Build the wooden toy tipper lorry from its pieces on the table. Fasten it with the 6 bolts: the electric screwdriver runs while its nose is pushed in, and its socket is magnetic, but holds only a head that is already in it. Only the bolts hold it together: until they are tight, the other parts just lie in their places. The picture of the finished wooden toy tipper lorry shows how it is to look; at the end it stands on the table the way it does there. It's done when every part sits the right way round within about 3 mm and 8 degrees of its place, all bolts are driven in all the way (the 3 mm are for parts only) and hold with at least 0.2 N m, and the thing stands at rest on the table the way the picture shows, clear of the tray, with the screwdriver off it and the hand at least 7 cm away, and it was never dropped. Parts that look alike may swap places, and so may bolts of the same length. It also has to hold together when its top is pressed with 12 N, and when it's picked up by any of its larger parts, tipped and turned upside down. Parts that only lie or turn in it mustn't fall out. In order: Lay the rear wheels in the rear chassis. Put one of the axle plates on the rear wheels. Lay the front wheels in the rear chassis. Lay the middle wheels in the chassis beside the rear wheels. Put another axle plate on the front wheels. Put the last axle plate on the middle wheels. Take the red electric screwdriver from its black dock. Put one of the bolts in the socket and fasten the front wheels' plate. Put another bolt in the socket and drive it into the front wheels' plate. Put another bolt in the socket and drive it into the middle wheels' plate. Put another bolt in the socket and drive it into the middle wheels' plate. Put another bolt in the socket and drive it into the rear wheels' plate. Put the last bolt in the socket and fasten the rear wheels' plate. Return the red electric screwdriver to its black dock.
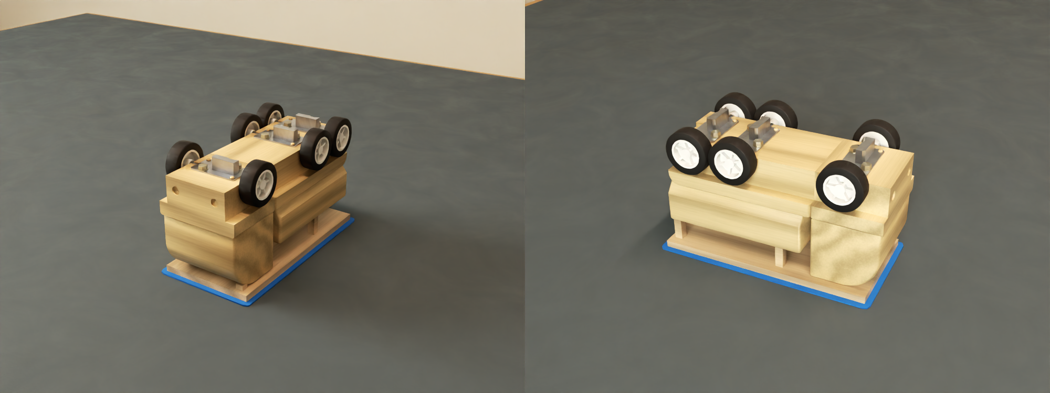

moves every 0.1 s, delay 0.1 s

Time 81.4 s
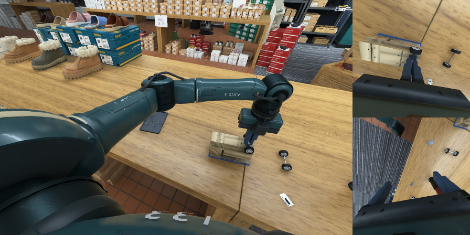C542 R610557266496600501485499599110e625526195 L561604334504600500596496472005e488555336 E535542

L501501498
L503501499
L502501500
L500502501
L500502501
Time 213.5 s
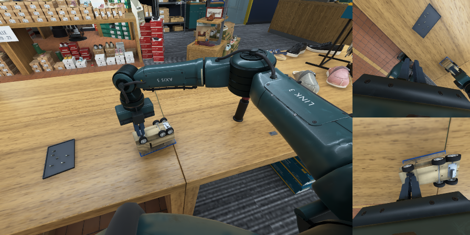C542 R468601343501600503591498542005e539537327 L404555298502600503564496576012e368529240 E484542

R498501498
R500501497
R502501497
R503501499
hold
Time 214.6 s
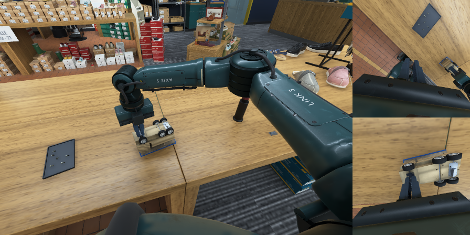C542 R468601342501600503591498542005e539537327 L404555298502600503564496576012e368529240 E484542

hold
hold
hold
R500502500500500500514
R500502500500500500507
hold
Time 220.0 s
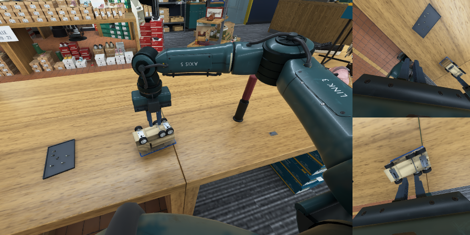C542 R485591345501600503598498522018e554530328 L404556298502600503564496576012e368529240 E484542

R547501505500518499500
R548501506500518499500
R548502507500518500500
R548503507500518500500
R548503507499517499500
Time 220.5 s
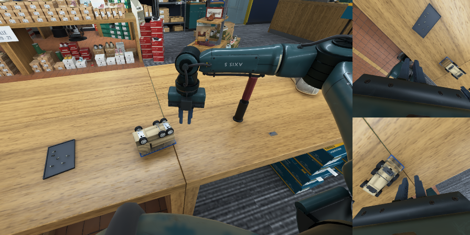C542 R511591347502600502599498487018e578530323 L404556298502600503564496576012e368529240 E484542

R549504506499517499500e536500482
R549505506500518500500
R549506506500518500500
R549506506500518500500
R547505506500518499500
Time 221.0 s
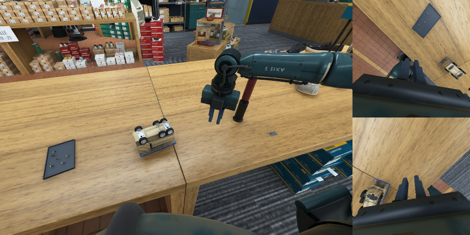C542 R538594350503600501589498454018e599532313 L404556298502600503564496576012e368529240 E484542

R547504506500518499500
R547504506500518500500
R547505507500518500500
R547506507500518499500
R547507507500518499500
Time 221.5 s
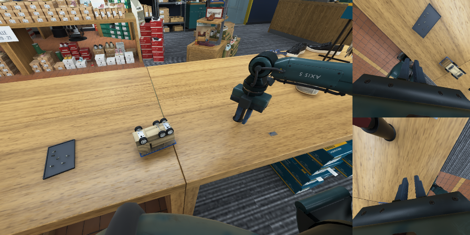C542 R564597353503600500568498426018e612536300 L404556298502600503564496576012e368529240 E484542

R548508506500517500500
R549508505500517500500
R549507506500518500500
R546508506500517500500
R542511506500516499500
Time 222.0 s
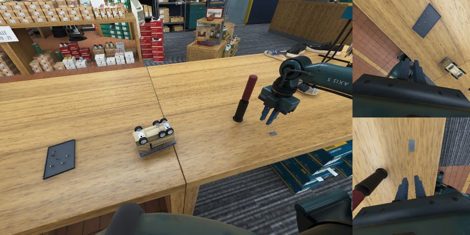C542 R590601356503600499539498408018e620539290 L404556298502600503564496576012e368529240 E484542

R533514505500513499500
R523517503500509500500
R512515502500505500500
R505511501e499498502
R501506501
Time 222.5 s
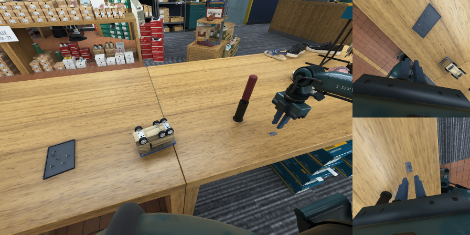C542 R603609358503600498522497402018e621541288 L404556298502600503564496576012e368529240 E484542

hold
R500501500
hold
hold
R500500500
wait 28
R500501500
R502503501
R503507502500501500500
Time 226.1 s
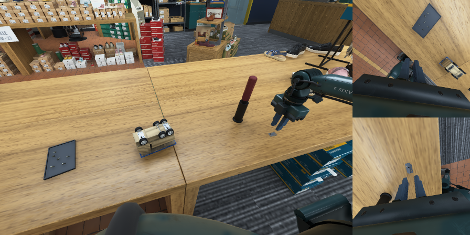C542 R604611358503600498522497402018e620541289 L404557298502600503564496576012e368529240 E484542

R505513503
R506517504501501500500
R505518504
R503517503
R502515502
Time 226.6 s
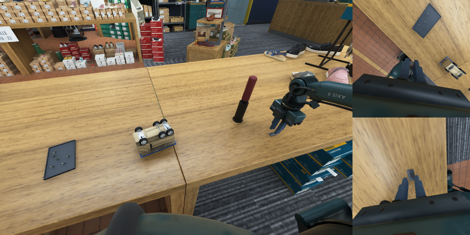C542 R606619360503600498520498402018e619542291 L404557298502600503564496576012e368529240 E484542

R501511501
R500508500
R500505500
R500503500
hold
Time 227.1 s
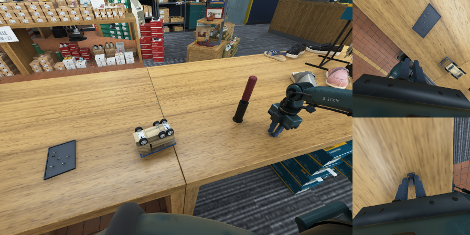C542 R607624361503600499520498402018e618544293 L404557298502600503564496576012e368529240 E484542

R500502500500501500482
hold
hold
hold
hold
hold
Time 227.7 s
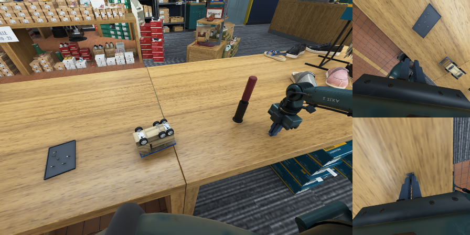C542 R607624361503600499519498402005e618544293 L404557298502600503564496576012e368529240 E484542

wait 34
R500501500
R500497500
R499490500500499499500
R498482500
R492473498500497500500
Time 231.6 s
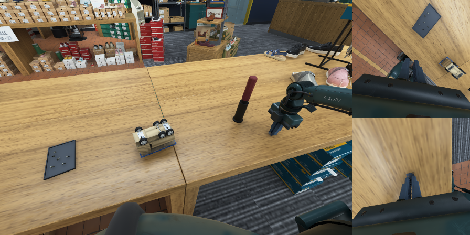C542 R606622360503600499520498402005e618543292 L404557298502600503564496576012e368529240 E484542

R485467497499494501500
R477464497499491500500
R470464497500488500500
R465466497500485500500
R462468497500484500500
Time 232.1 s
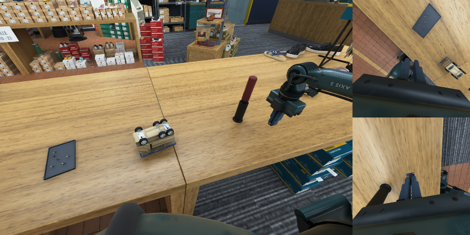C542 R597604359504600499533498406005e620540290 L404557298502600503564496576012e368529240 E484542

R461471498499484500500
R462474498499484500500e491490513
R460478496500483500500
R456482495500481501500
R453484495499481501500
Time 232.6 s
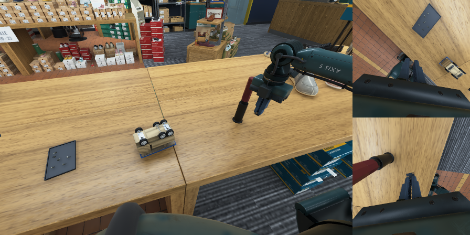C542 R576589358504600500561498421005e616537296 L404558298502600503564496576012e368530240 E484542

R451485496500481500500
R451487496500481500500e479490522
R453489496500481500500
R454490497500481500500
R452490496500480501500
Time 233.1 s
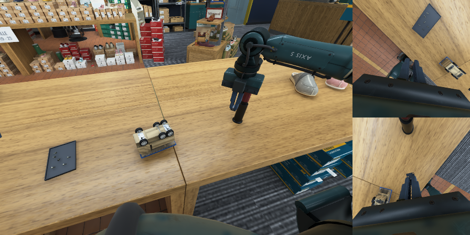C542 R550582356504600501586497449005e605533307 L404558298502600503564496576012e368530240 E484542

R451491496500479501500e470491520
R451494496500479500500
R452497496500480500500
R454501495500481500500
R454504495500481501500
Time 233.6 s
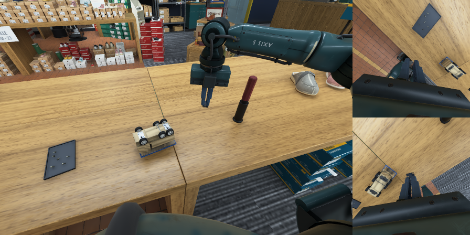C542 R523577354503600502599497486005e588528319 L404557298502600503564496576012e368529240 E484542

R452507496500480501500
R452512496500480500500
R454517496500481500500
R459522496500483501500
R465526497500485501500
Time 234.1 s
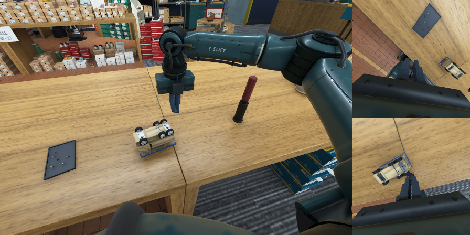C542 R497582352502600502597497523005e566530326 L404557298502600503564496576012e368529240 E484542

R474526498501489500500
R482523499501493500500
R490517500500496501500
R497511500500498501500
R500506499e500499500
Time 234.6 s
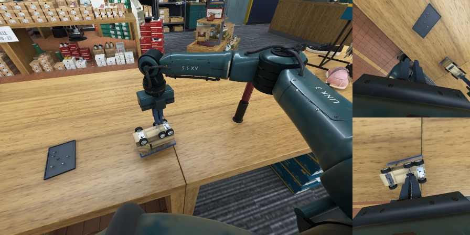C542 R484595352501600503591498541005e554537328 L404557298502600503564496576012e368529240 E484542

hold
hold
hold
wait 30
R500502500
R500504499
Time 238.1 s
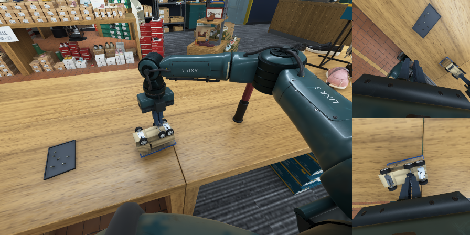C542 R484596351501600503591498542005e554536328 L404557298502600503564496576012e368529240 E484542

R501508499
R501512498
R500513498
R500511499
R500507500
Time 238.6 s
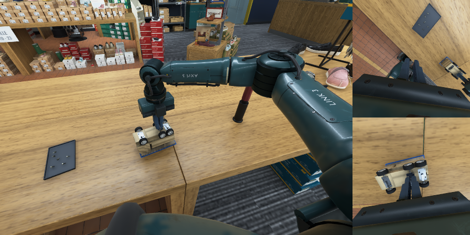C542 R484601350501600503591498542005e554539328 L404557298502600503564496576012e368529240 E484542

R500503501
R500501501
R501501501
R501501502
R500501502500501499500
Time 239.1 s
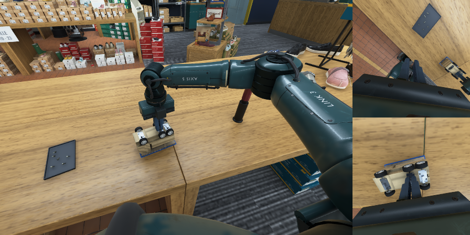C542 R484603351500600503591499542005e554540328 L404557298502600503564496576012e368529240 E484542

R499501501
R499501500
R500501499
R501501499
R501500499
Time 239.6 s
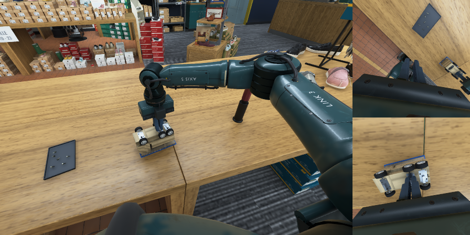C542 R484603351501600503591498541005e554540328 L404557298502600503564496576012e368529240 E484542

R502499499
R502499500
R501500500
R500501500
R500502500
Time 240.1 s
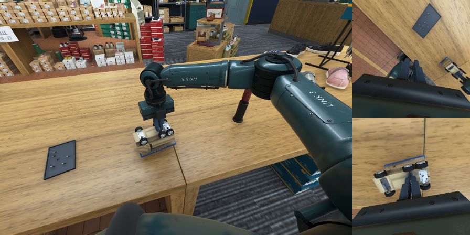C542 R484603351501600503591498541005e554540328 L404557298502600503564496576012e368529240 E484542

R501502500
R501502500
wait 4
R501502500500500500514
R501502500500500500508
hold
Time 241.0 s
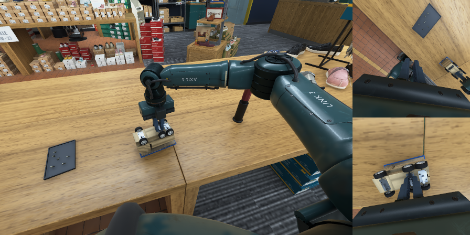C542 R485604351501600503591498541014e554540328 L404557298502600503564496576012e368529240 E484542

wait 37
R500501499
R500498500
R500493500
R500484501
R504477502500501500538
R511473505500503500500
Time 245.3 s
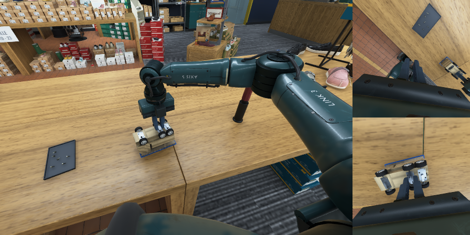C542 R485600351501600503591498541013e554538328 L404557298502600503564496576012e368529240 E484542

R519472507500506500500
R528474510500509500500
R535477512500510500500
R538479514500511500500
R539479514500512500500
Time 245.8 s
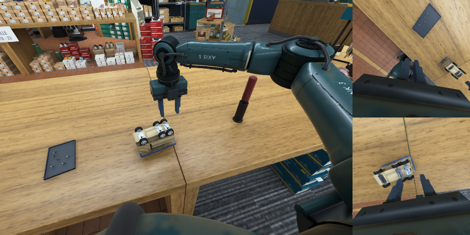C542 R497586355501600503596498529050e565532327 L404557298502600503564496576012e368529240 E484542

R540478514499512499500
R541478515499512499500
R543479517500513500500
R543480518500513500500
R541483517500512500500
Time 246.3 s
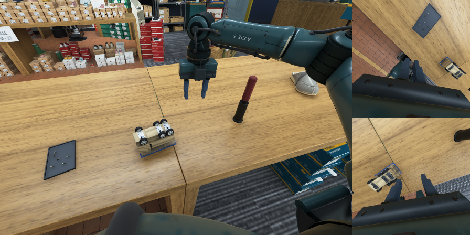C542 R520574363502600502600498506051e581528322 L404557298502600503564496576012e368529240 E484542

R539485516500512500500e517493491
R541485516500512499500
R542484516500512499500
R541486516500512500500
R540486516500512500500
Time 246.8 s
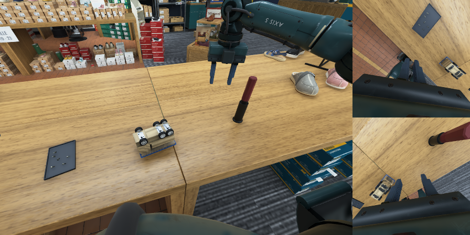C542 R543565372503600501598498482051e590525317 L404557298502600503564496576012e368530240 E484542

R542486517500512499500
R543487518500512499500
R543489516500513500500
R540491513501512500500
R532495510501509499500
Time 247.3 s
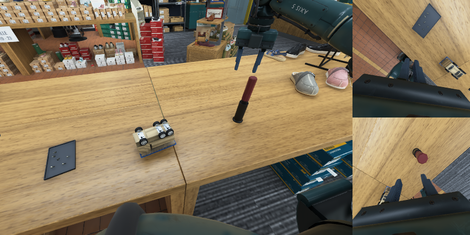C542 R566557381502600501591498459051e593523315 L404557298502600503564496576012e368529240 E484542

R521500507500506499500
R511503505500504499500
R505504503
R502502501
hold
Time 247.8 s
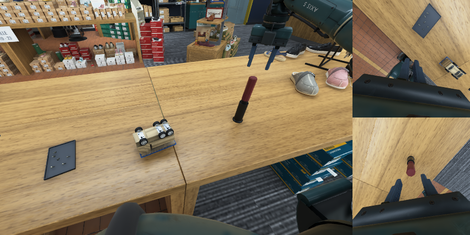C542 R576557384503600501586498449051e593523315 L404557298502600503564496576012e368529240 E484542

hold
hold
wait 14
R500502500500498500500
R500505501500494500500
R500509501500489501500
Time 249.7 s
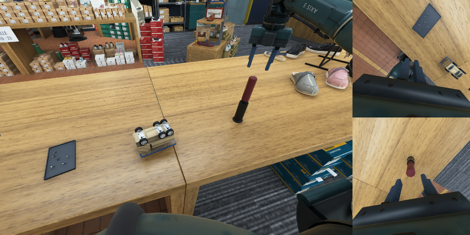C542 R576558384503600501588498452051e593523315 L404557298502600503564496576012e368529240 E484542

R500514501500485501500
R500521501500484500500
R499526501500486500500
R499530501500491500500
R499532501500496500500
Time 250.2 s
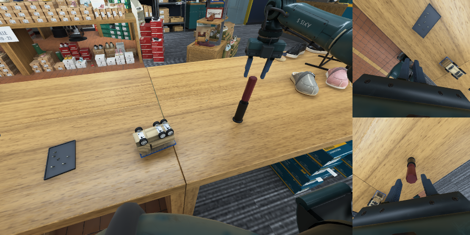C542 R576569385502600502597498476051e595528315 L404557298502600503564496576012e368529240 E484542

R500531501
R500528501
R500522500e503505498
R501516500
R501509500
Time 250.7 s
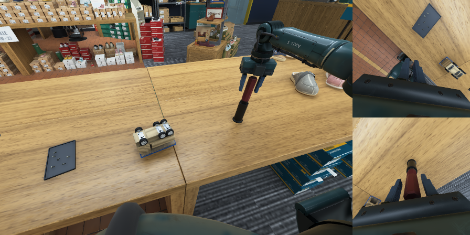C542 R576584385502600501598498478051e597534314 L404557298502600503564496576012e368530240 E484542

R500506499
R500503499
hold
R500500500500500500460
R500500500500500500460
